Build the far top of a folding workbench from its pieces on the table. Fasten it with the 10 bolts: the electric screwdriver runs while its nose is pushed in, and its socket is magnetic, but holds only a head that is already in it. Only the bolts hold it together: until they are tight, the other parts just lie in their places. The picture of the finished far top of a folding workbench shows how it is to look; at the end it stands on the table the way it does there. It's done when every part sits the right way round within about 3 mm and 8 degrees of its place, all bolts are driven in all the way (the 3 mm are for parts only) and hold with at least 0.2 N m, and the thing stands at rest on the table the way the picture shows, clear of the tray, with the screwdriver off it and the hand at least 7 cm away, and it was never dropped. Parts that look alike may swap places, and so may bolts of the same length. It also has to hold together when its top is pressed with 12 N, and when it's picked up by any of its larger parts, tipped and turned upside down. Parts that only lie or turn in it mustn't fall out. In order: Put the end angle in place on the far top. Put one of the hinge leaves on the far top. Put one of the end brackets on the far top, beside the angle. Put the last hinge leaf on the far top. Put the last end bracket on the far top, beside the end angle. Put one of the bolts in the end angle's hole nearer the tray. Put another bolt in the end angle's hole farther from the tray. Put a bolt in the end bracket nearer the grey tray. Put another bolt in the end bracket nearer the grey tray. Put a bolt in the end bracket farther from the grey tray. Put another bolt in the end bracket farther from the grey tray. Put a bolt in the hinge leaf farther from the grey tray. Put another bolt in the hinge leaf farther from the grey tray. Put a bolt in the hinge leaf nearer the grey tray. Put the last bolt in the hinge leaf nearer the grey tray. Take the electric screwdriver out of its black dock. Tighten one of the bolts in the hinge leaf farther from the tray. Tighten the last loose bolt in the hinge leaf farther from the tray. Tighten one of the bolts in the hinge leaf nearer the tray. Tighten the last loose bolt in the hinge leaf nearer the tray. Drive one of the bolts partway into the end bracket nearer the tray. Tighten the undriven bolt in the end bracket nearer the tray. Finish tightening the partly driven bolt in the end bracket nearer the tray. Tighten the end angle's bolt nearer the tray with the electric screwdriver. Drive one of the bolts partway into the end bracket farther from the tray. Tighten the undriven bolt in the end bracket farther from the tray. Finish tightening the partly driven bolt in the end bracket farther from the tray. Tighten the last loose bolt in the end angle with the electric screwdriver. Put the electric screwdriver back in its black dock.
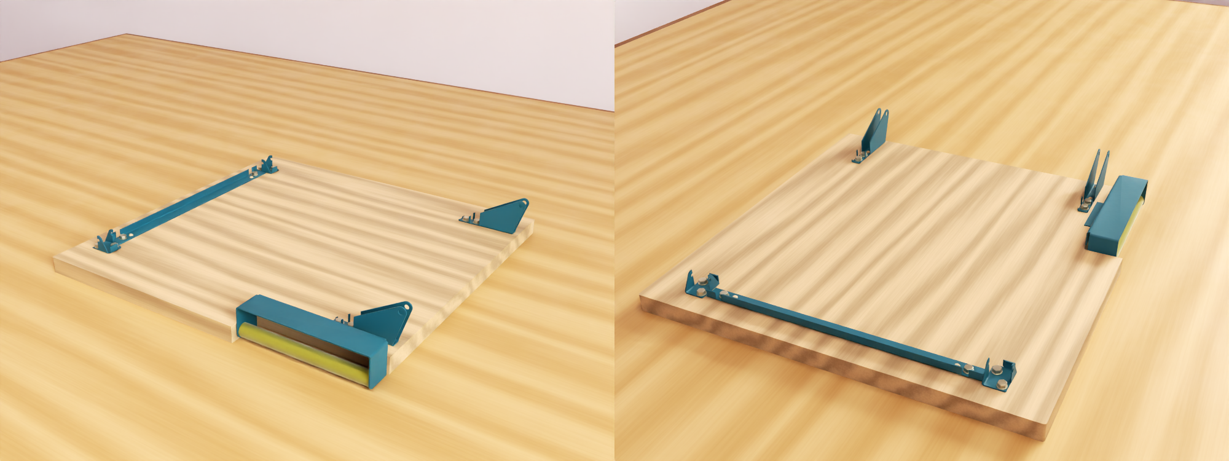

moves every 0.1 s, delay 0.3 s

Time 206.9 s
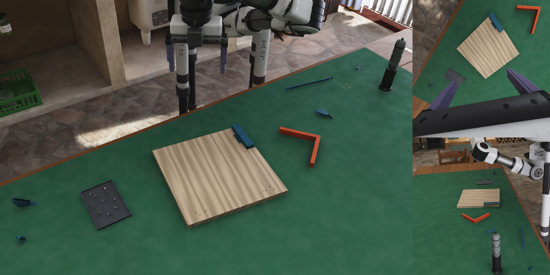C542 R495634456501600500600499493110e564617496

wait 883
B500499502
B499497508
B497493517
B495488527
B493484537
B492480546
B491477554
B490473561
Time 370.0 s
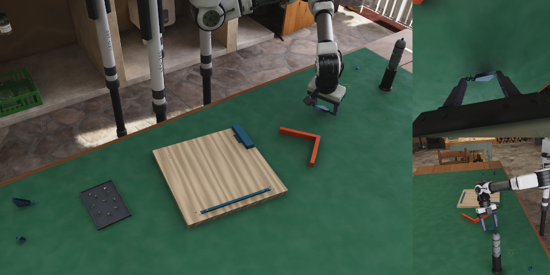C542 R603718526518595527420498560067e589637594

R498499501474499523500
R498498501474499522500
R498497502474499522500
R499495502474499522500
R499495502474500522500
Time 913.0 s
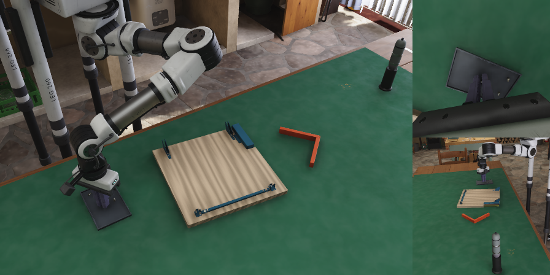C542 R430722424500600500408500539006e498630474

hold
hold
R500500500500500500507
hold
hold
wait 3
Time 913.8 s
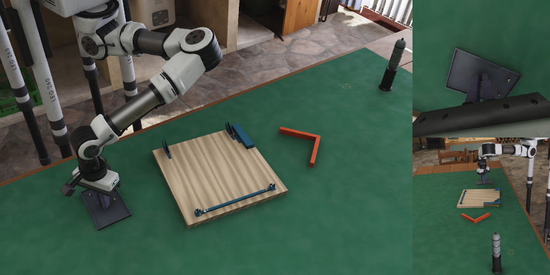C542 R430723424500600500408500539013e498631474

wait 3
R500497500
R500487500
R500479500
R501484500
R500494500
hold
hold
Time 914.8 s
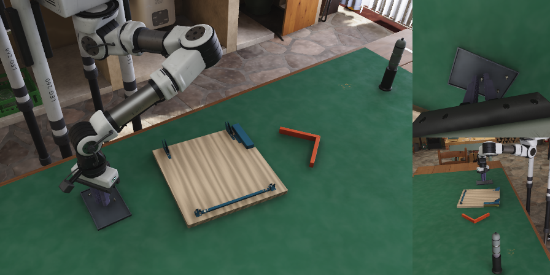C542 R430718424500600500408500539013e498628475

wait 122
R500499500500500500504
R501496499
R503490499
R504484498501503500500
R505480498503507500500
R505481498505512502500
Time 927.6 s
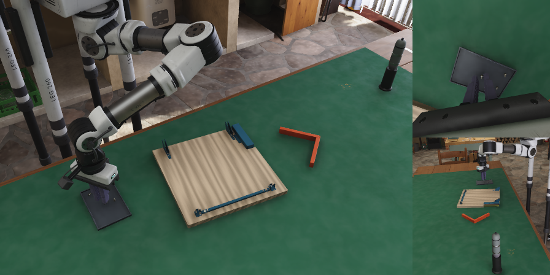C542 R430716424500600500408500539013e498627476

R504484499507518504500
R503490501510524506500
R502495502511529507500
R501499502512530509500
R501499502511531510500
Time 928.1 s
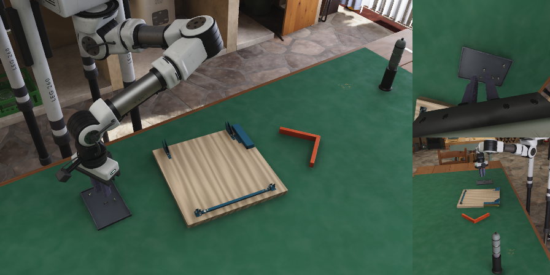C542 R433707423498600507415495553017e498625478

R501499502511530512500
R501499502510530513500
R501500502510529515500
R501499502509529516500
R501499502509528517500
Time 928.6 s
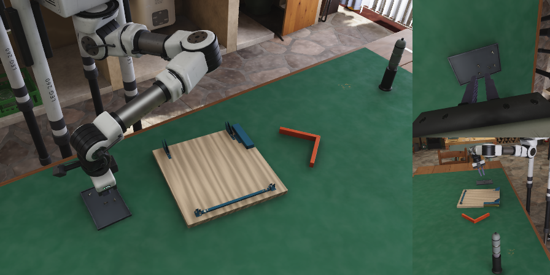C542 R433705424491595529455470584017e498633474

R501498502509528519500
R501499502508527520500e493509489
R501499502508526521500e491496488
R501498502507525522500e489487487
R501499502507524524500e488488487
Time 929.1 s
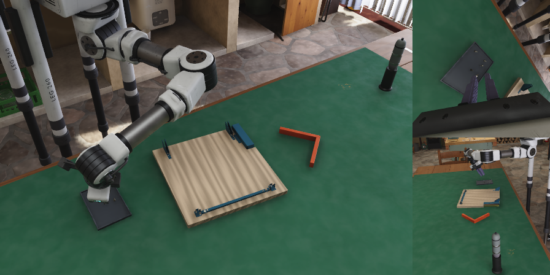C542 R434705425485585550511451586017e495644468

R502498501506523525500e488494488
R502498501506522526500e487497488
R501498502506520526500e486496487
R501498501506519527500e485494486
R502501501505517526500e487499487
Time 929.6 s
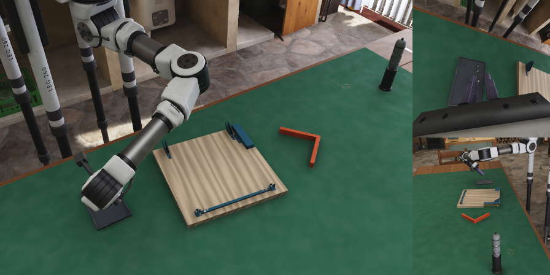C542 R435704426479569569564457563017e490641462

R503505500504514523500
R504512499503510518500e495520493
R504519498502507513500e497523494
R504525498501504507500
R504525497e498518495
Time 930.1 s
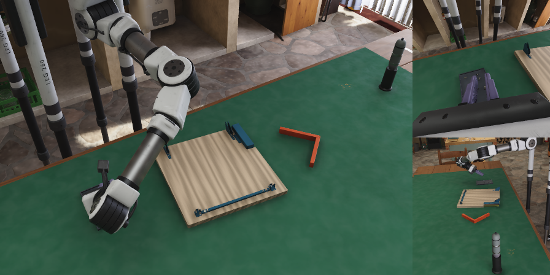C542 R436704426475551582593488535017e484641456

R503521498
R502516499e501510497
R501508499
hold
hold
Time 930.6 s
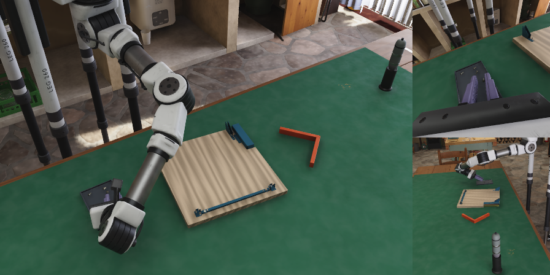C542 R438715425474546585596500529017e481652453

hold
hold
hold
hold
hold
hold
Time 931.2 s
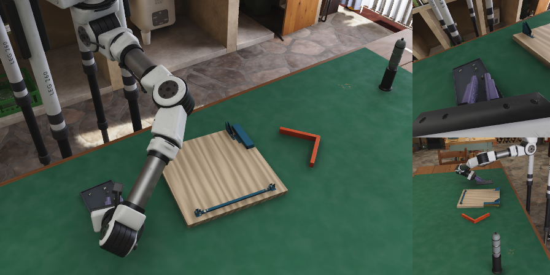C542 R438717425475547585596500529017e480653453

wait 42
R500500500500500500496
R500500501
R500501502e500494499
R499501503500500500506
R499501504e500491499
R499502505500499500500
R499502505
R499503505
R498502504
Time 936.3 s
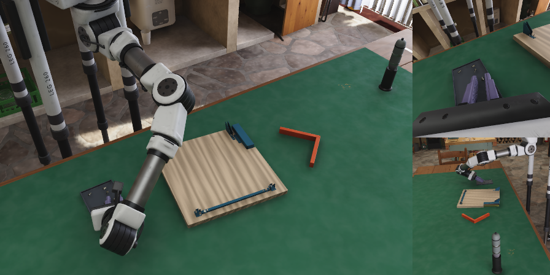C542 R438718427475547585596500529017e481651453

R499503502
R499504501
R500504500
R500503500
hold
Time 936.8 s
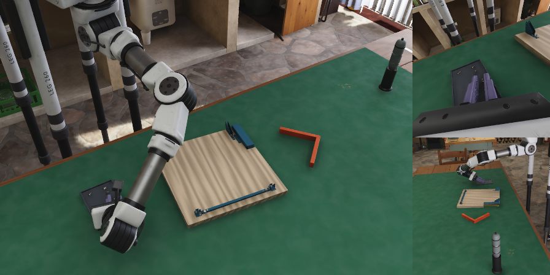C542 R437719428474547585596500530013e482651454

R500501500
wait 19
R500500501
hold
hold
hold
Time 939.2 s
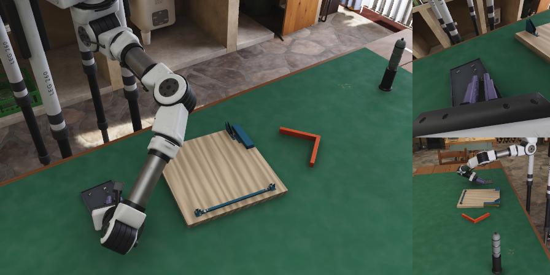C542 R437720428474547585596500530013e481652454

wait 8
R500500500500500500497
hold
hold
hold
R500500500500500500497
hold
hold
R500500500500500500497
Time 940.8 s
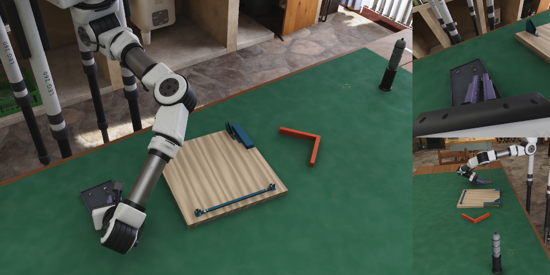C542 R437720429474547585596500530010e481651454

hold
hold
R500500500500500500508
hold
hold
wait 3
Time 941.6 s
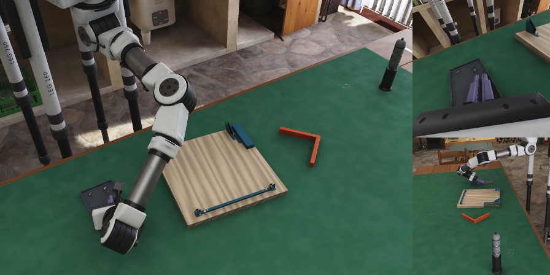C542 R437720429474547585596500530005e481651454

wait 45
R500499500
R500496500
R502490500
R505483501
R509477501498500500500
R513473501496500499500e512475509
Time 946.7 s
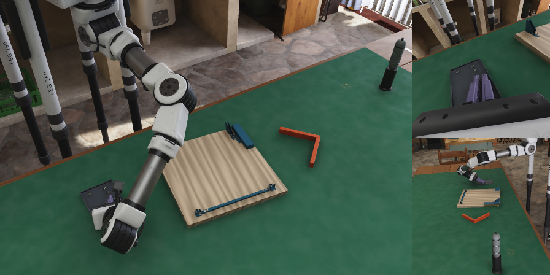C542 R437720429474547585596500530006e482651454

R515475500491501498500
R518480500486501497500
R519488499479502497500
R520497498473503495500
R520502496470504494500
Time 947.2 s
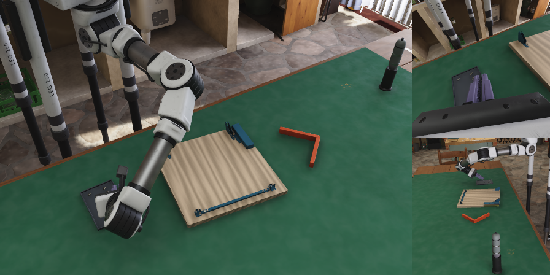C542 R442709429475552582596500529006e487641458

R520503495468504493500
R519504495468504493500e520471542
R519503495468505492500
R518502495471505492500
R516501496475504493500
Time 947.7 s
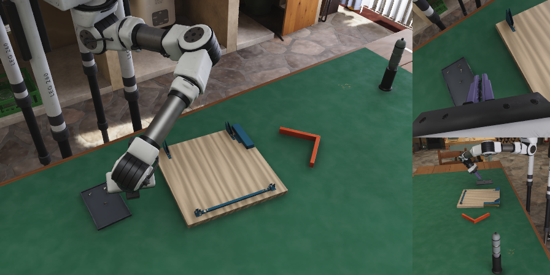C542 R452707428485585550597504523006e498627475

R512500497481503495500
R509500498487502496500
R505501498493501498500
hold
hold
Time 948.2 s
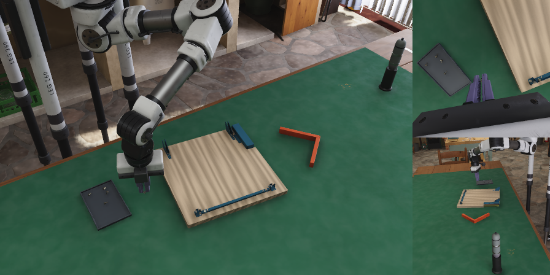C542 R460708425499600506599501514006e505616494

hold
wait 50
R500498500
R501496500500499500500
R504495501500494500500
R509495501501489500500
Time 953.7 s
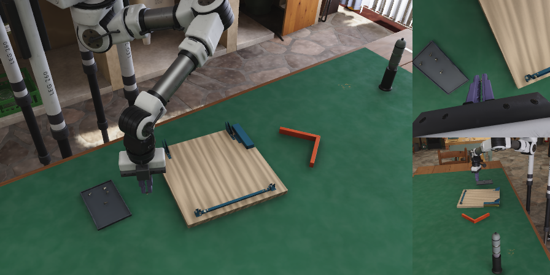C542 R461708425500600500599500513006e505616496

R515495502501481501500
R520496503502475501500e504501512
R524498504502470501500e507511516
R526500504503467501500
R527501504503465501500
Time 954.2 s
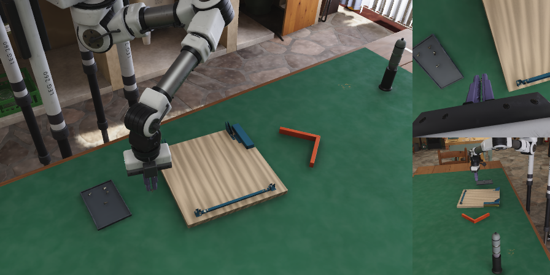C542 R466706426500600501595500533006e505614499

R527500504503465501500
R527501505503466500500
R527501505504466500500
R526500504504466500500
R527499503504466499500
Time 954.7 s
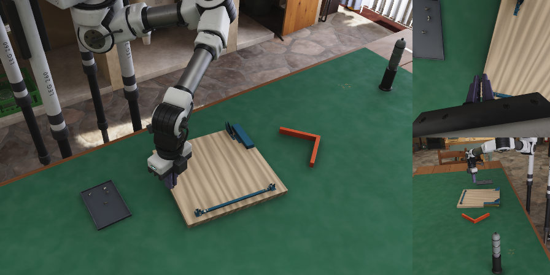C542 R479705428496600505560499580006e508616505

R527500503504466499500
R527500503505466499500
R527500504505466499500
R527500504505466498500
R527500504505466498500
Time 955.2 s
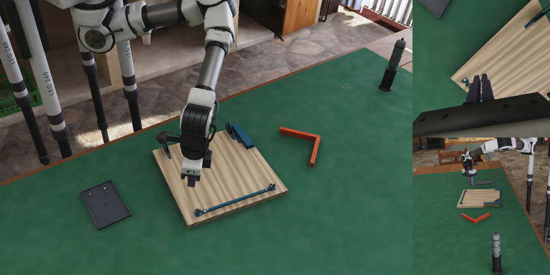C542 R492706430493599509504492600006e508615508

R526501504505466498500
R527501504505466498500
R527500504506466497500
R527500504506466497500e502506498
R527500504506466497500
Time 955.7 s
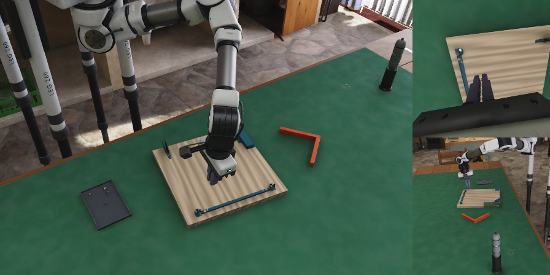C542 R506706432489599512447484583006e508614508

R527501505506466497500
R527500504507467497500
R526500504507467496500
R526500504507467496500
R527500504508467495500
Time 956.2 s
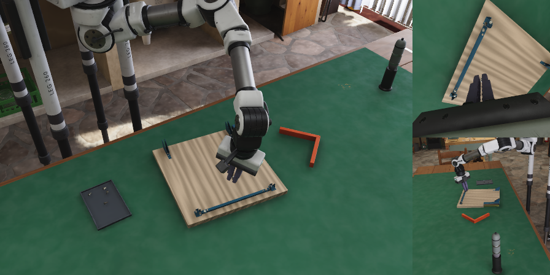C542 R520706434486598515409481536006e508616507

R527500503508467496500
R527501503508467495500
R527502504508467495500
R526505504507471495500
R524508504506476496500
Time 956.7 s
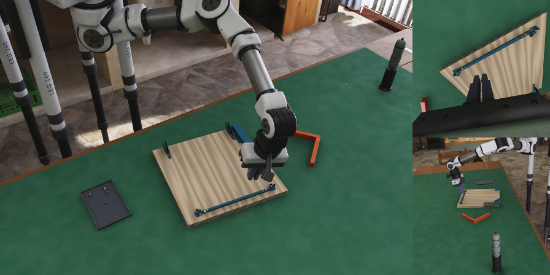C542 R533706435482596519404487476006e508618502

R521512503504483497500
R517515502503489498500
R512515501e502521494
R508512501
R504507501
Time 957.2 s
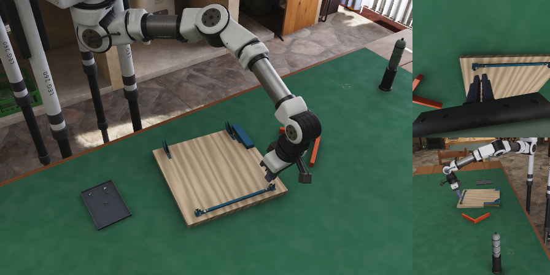C542 R545709437480596521422497437006e507625495

hold
R500500500
hold
R500500500500499500500
R500500500
hold
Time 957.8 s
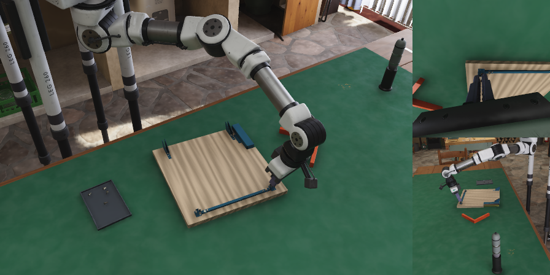C542 R548714437480596522424499436006e508631493

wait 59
R503503498499500498500
R505506496498500495500
R504508496498500495500
R503508497499500496500
R502507498499500498500
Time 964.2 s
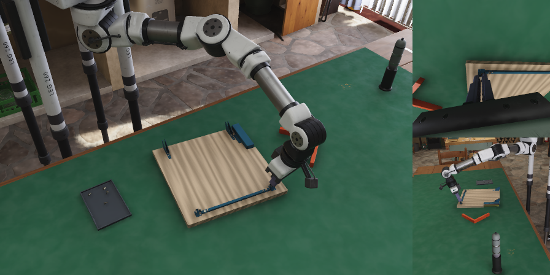C542 R549714437481596521424499435006e508631494

R501505499
hold
R500501500
hold
hold
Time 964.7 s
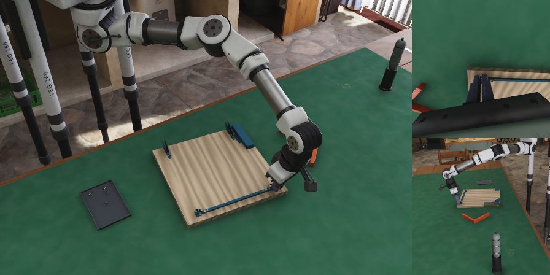C542 R550717436486597519424502435006e508631494

hold
hold
hold
hold
hold
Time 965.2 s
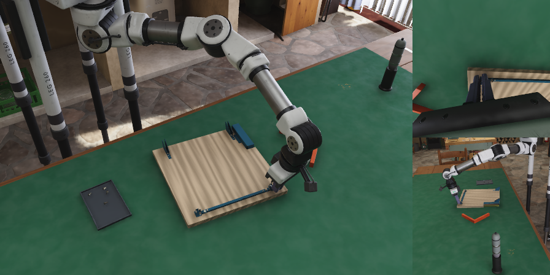C542 R550718436486597519424502435006e508632494

hold
hold
R500501500
R500502500
hold
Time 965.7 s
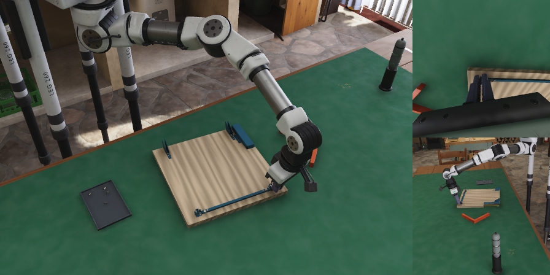C542 R550718436486597519424502435006e508632494

R500502500
R500501500
hold
hold
hold
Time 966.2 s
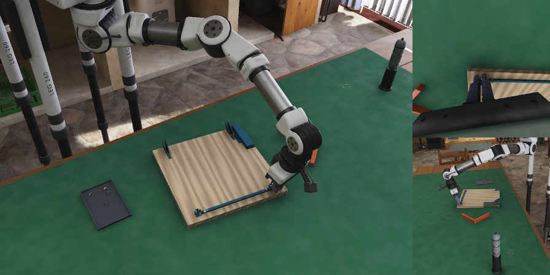C542 R550718436486597519424502435006e508632494

hold
hold
hold
hold
hold
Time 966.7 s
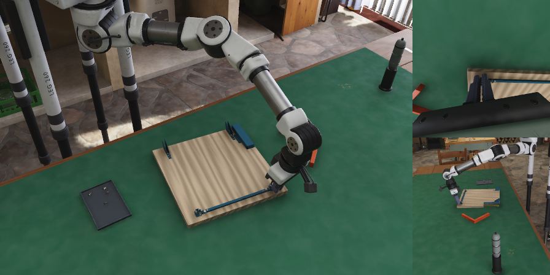C542 R550718436486597519424502435006e508632494

R500500500500500500514
R500500500500500500505
hold
hold
hold
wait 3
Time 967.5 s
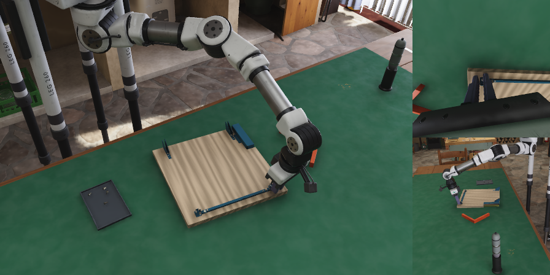C542 R550718436486597519424502435011e508632494

hold
hold
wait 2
R500497501
R500491501
R499485502
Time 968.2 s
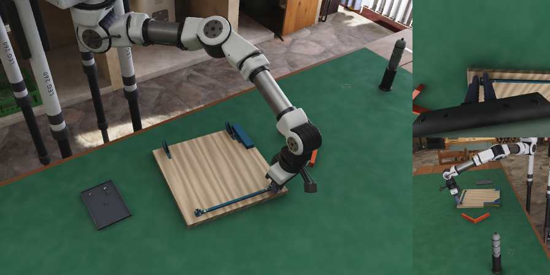C542 R550718436486597519424502435011e508632494

R498483503
R497487503
hold
hold
hold
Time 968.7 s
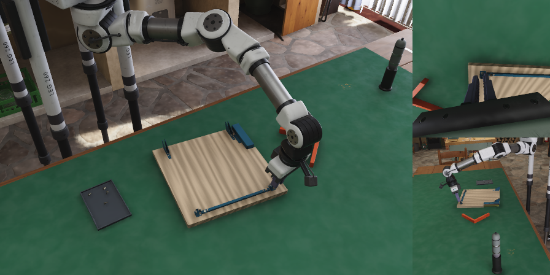C542 R549713437486597519424502435011e508629496

hold
R500500501
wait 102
R500500500500500500506
R497497499500501500500
R494492499
R488488499501506500500
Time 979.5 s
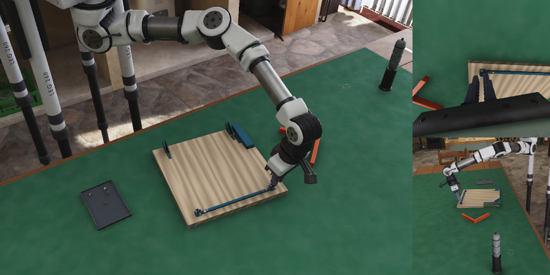C542 R549712437486597519424502435011e508627497

R482487500501511500500
R475489499501518501500
R471491498502524503500
R468495497503529504500
R468498497504532505500
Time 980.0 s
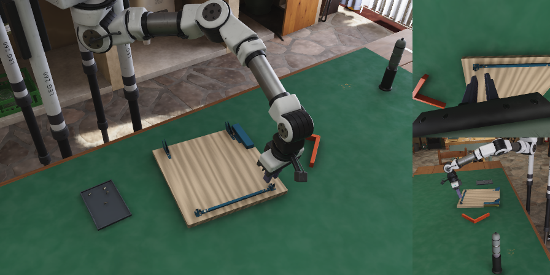C542 R543708437488597521417502444017e508623498

R467499498504533505500
R468499498504532506500
R469499499505532507500
R469500499506532507500
R468500498506532508500
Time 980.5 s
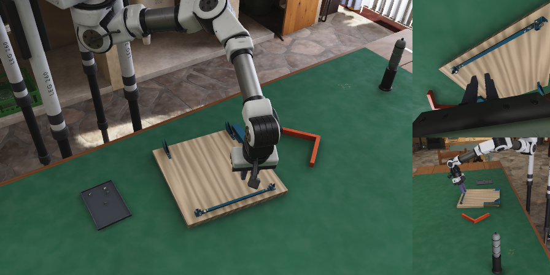C542 R527706436495595531400497494017e506617498

R467500498507531509500
R467500499508531510500
R467500499508531510500
R467499499508530511500
R467499499508530511500
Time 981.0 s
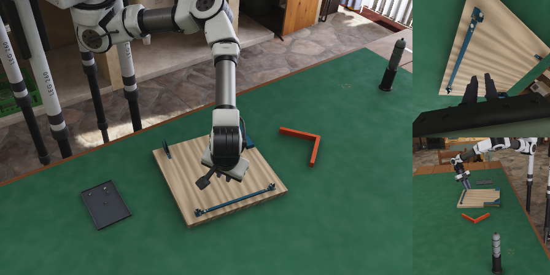C542 R511705435503591542413481546017e504615494

R468499498509529512500
R468499498510529513500
R468499498511529513500
R468499498511528514500
R468499498511527515500
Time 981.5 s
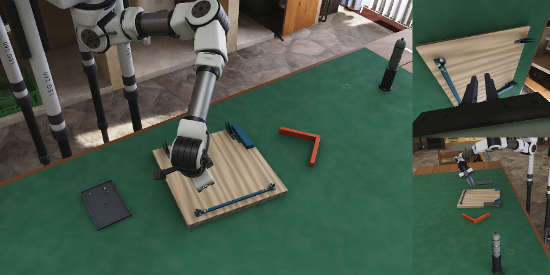C542 R495705435510585551454458578017e502617487

R468499498511527515500
R467499499512527516500
R467499498512526516500e486504476
R467499498513526517500e481497474
R468498498513525517500e478495473
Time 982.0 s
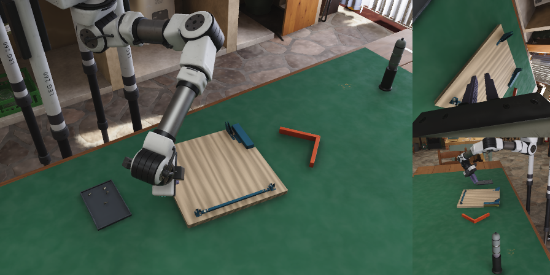C542 R478704434518578560508438578017e498621477

R468498498514524518500e478497474
R468498497514524519500
R467499498514523519500e477502475
R467499498515523519500e476503476
R468498498515522520500e473500475
